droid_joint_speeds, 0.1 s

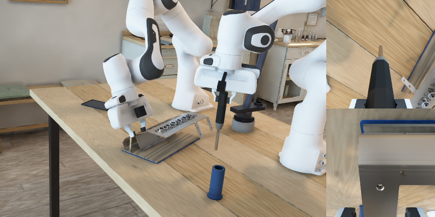R joints -1 43 36 108 10 33 -95, 573 34 86, -19 46 -87, -92 -39 -1, 52. L joints 19 -31 0 161 1 50 -121, 381 242 253, -1 -1 -100, 65 -76 0, 28. Camera 1229 1119 595, -54 -78 -31, -83 55 8

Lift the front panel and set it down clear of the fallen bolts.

[0.01, 0.04, -0.01, -0.02, -0.01, -0.01, -0.01, 0.35, 0.00, 0.00, 0.00, 0.00, 0.00, 0.00, 0.00, 1.00]
